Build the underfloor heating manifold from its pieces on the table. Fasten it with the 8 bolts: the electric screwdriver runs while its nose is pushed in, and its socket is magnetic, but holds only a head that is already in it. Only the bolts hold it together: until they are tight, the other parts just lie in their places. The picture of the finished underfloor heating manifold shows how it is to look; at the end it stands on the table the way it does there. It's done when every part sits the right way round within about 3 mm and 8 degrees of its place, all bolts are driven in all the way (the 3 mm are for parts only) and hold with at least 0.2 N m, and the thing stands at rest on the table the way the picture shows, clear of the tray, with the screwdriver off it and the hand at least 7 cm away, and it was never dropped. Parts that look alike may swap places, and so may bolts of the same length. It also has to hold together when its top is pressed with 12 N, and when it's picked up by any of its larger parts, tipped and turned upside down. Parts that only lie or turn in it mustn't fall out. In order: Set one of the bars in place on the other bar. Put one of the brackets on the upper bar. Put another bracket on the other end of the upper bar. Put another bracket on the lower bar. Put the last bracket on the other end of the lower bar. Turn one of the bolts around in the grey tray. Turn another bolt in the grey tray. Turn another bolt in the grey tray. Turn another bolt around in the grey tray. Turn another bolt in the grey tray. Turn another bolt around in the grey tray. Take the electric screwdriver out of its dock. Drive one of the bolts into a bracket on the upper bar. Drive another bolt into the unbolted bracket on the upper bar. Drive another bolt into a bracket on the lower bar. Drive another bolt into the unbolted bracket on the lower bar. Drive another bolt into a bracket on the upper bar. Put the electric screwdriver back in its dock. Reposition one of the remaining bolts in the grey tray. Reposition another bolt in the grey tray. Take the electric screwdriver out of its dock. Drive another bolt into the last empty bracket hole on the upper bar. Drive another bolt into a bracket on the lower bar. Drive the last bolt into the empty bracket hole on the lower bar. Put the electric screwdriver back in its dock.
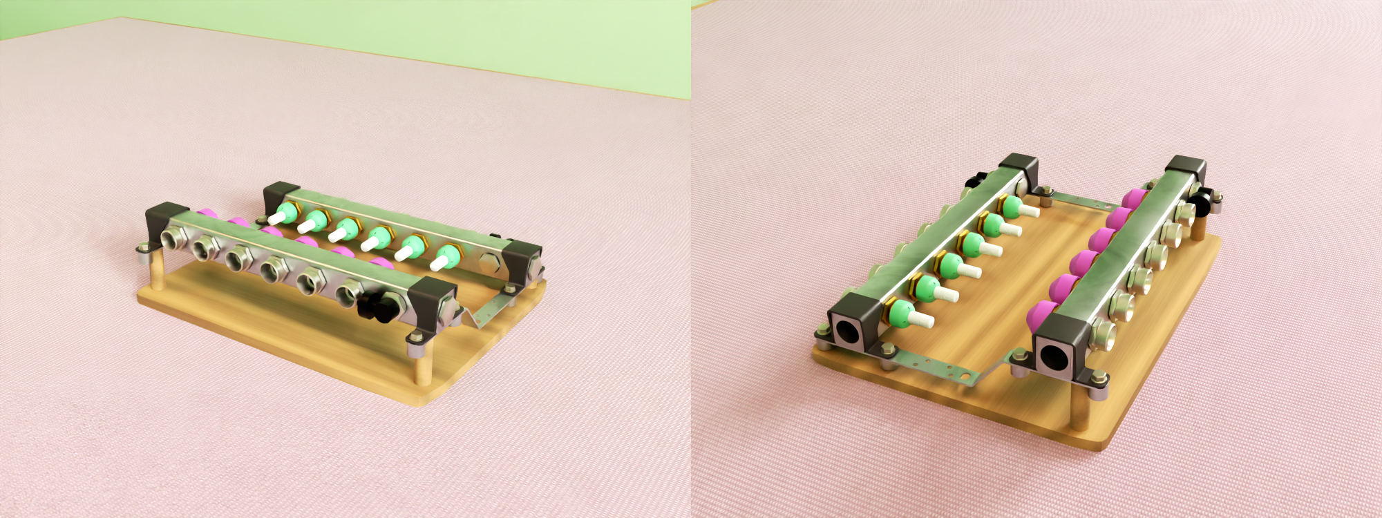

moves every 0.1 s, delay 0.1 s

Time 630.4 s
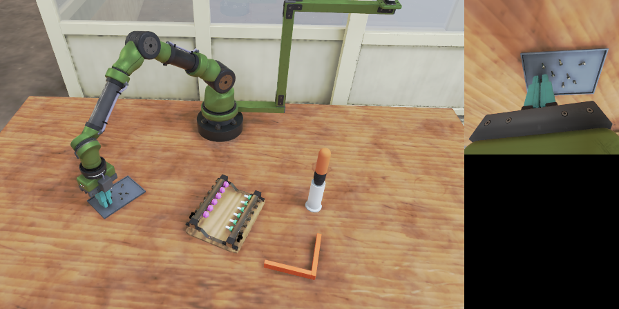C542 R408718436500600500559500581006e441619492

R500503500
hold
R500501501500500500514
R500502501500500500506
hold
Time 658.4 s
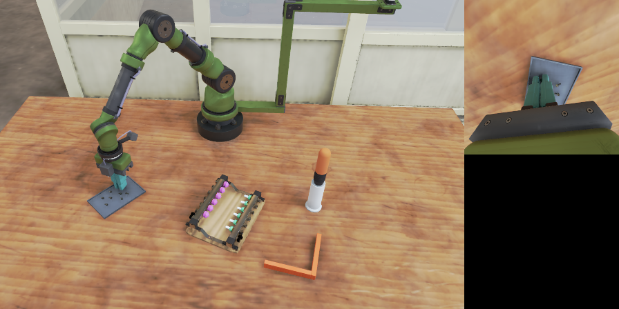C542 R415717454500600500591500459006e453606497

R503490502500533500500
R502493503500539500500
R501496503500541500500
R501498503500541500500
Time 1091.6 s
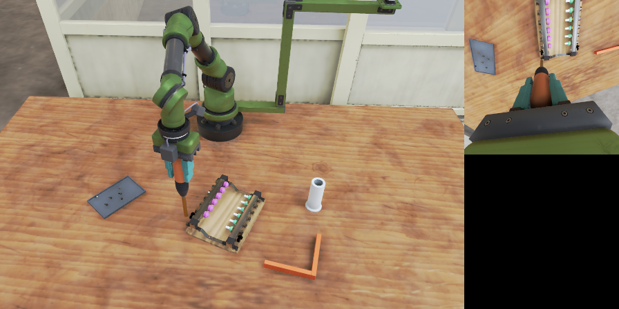C542 R471664412500600500593500464032e470603490

R496493502502496504500
R491499506506489511500
R486507511511483518500
R483518515517478522500
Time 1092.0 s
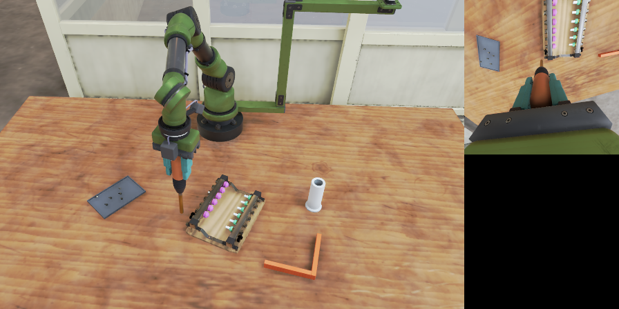C542 R468664414488599506596513475032e473603488

R481526516521476523500
R480530518525477522500
R481531518527478520500
R483533516529480518500
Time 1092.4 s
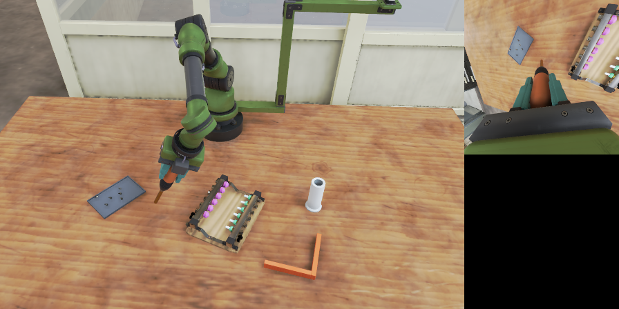C542 R459677422448581528586547523032e479608480

R484534514530483516500
R486534513530487514500
R487534512528490511500
R490530508522493508500e508531476
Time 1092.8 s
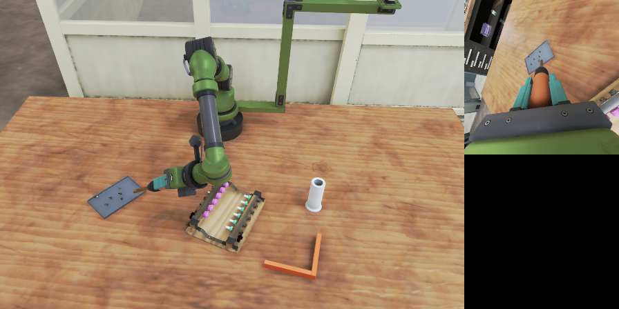C542 R453692428427552544567544560032e485620468

R493525505516496505500
R496517503509498503500
R499511501
hold
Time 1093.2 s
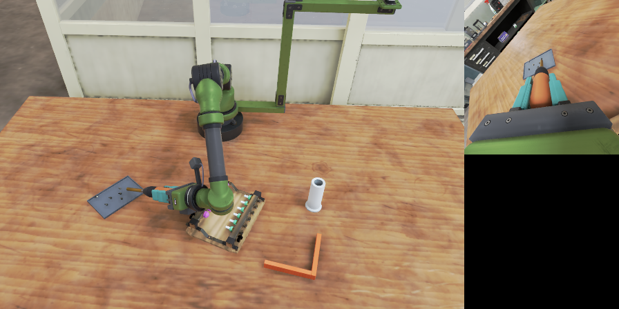C542 R451700430423541548562537569032e487628462

R500501500
hold
hold
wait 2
R500499500501499501500
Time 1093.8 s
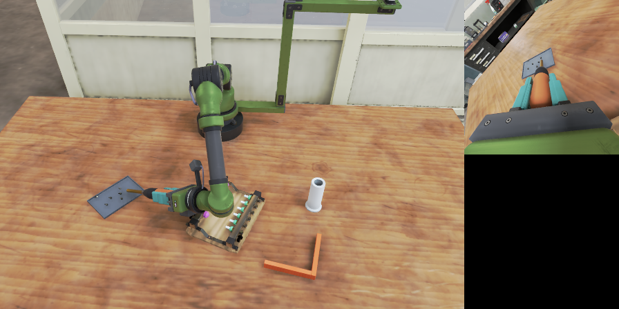C542 R451700430423541548563537568032e486628462

hold
hold
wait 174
R499500501
R497501502
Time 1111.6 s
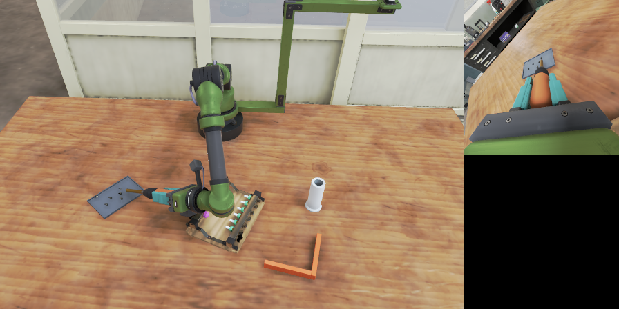C542 R450700430422541548562537569032e487628462

R493503504
R490505506
R489506507
R490505506
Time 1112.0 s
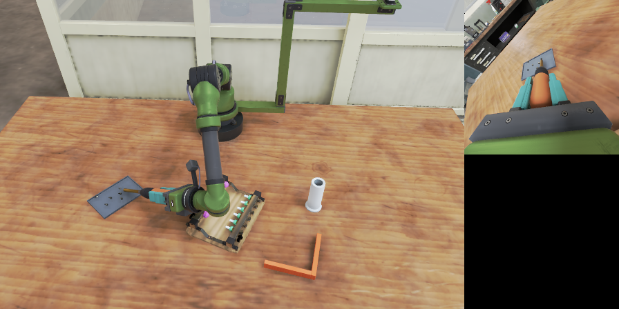C542 R447702432422541548562537569032e484628463

R494502504
R498500501
hold
hold
hold
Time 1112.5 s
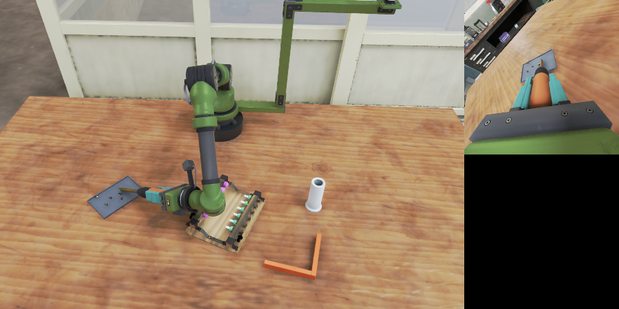C542 R445703433422540548562537569032e483628463

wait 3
R499500501
R496500503
R493500505
R491500506499501499500
R491500506
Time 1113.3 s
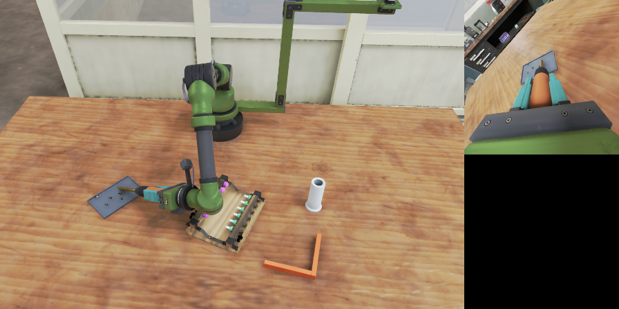C542 R442703435422540548562538569032e481627464

R493501505
R495501504
R496500502
R497500501
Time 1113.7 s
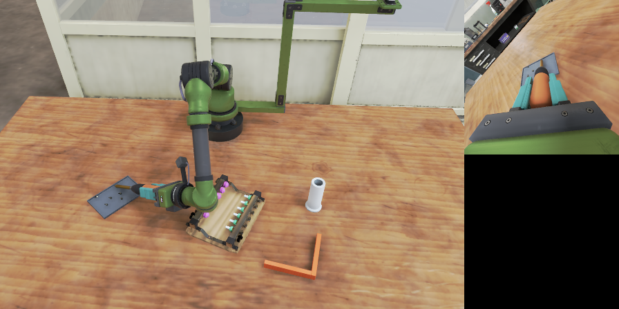C542 R440703436422540548562538569032e480626464

R498500501
R499500502
R499500501
R498500501
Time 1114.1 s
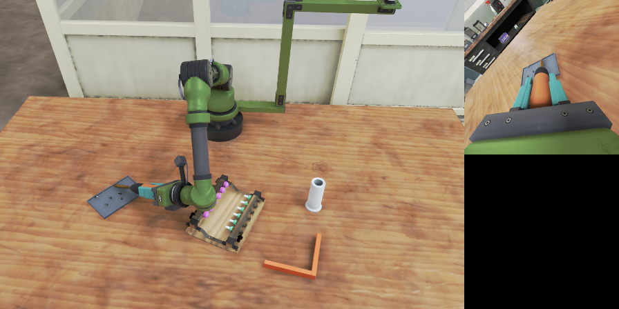C542 R439703437422541548562538569032e479625465

hold
R500500500
R502498499
R507496497
